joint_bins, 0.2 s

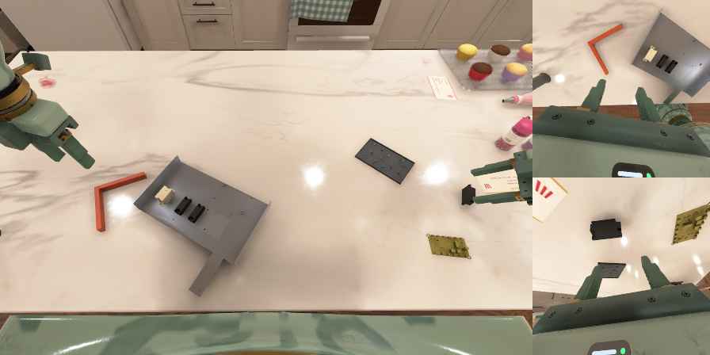R joints 24 67 -25 63 135 -88 -74, 435 -517 85, 23 53 -81, -95 31 -7, 68. L joints 66 72 -55 119 127 -123 72, 400 353 244, 0 0 -100, -25 -97 0, 54. Torso joints 339. Base. Head 0 58. Camera 135 0 600, 53 0 -85, 0 -100 0

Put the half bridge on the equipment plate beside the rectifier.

145 117 123 95 127 113 131 158 128 128 128 128 128 128 128 124 128 128 128 128 128 128
